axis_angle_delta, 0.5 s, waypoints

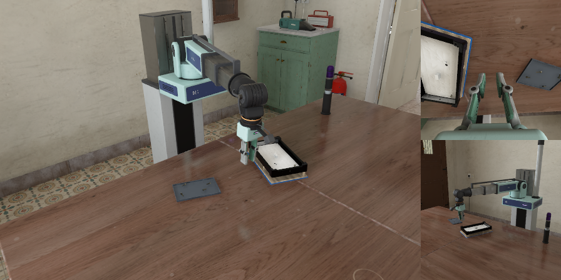R 671 -225 91, -10 1 -99, -6 -100 0, 22. Base. Camera 1399 -908 658, -72 53 -44, 61 79 -5

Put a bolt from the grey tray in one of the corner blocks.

position: -4.1 -6.3 -0.9; rotation: -0.13 0.33 0.93 49.9
